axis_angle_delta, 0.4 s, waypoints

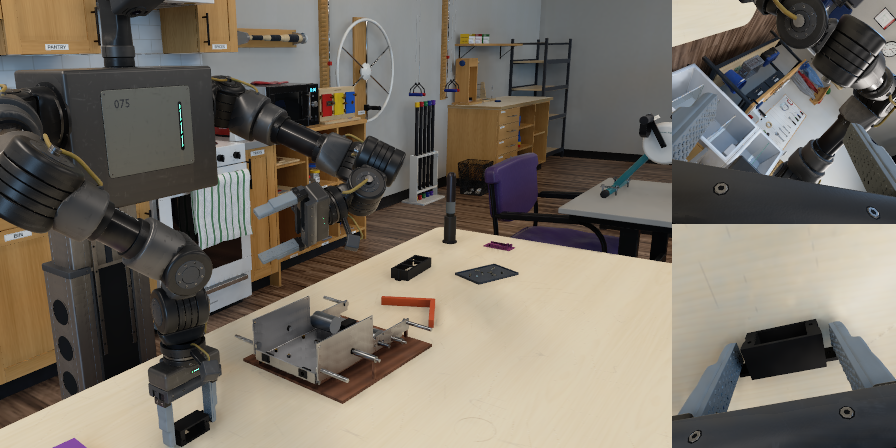R 465 -227 20, 0 0 -100, 0 -100 0, 75. L 473 -40 300, -41 -87 -26, 36 -42 83, 110. Base. Camera 1217 -821 602, -58 77 -26, 80 60 -2

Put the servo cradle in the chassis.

right position: 0.0 0.0 0.0; rotation: 0.37 -0.49 -0.79 0.1; gripper: 4.9
left position: 0.0 0.0 0.0
